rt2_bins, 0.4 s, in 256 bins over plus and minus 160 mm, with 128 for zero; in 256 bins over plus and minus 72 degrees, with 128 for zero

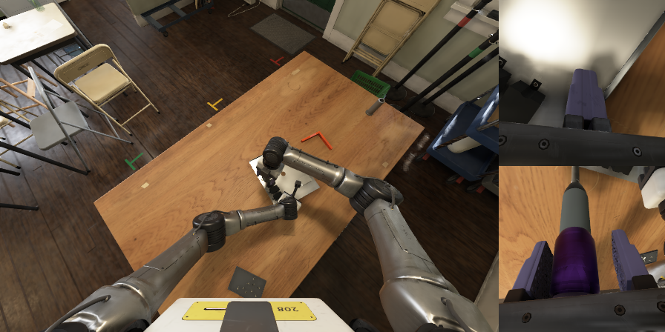R 435 -74 201, -22 9 -97, -56 -82 5, 58. L 373 -212 28, 41 -29 -86, -58 -81 0, 0. Base. Head 0 69. Camera 217 0 883, 36 0 -93, 0 -100 0

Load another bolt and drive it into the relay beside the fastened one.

0 130 128 127 128 129 128 98 128 128 127 128 128 128 254 128 128 128 128 128
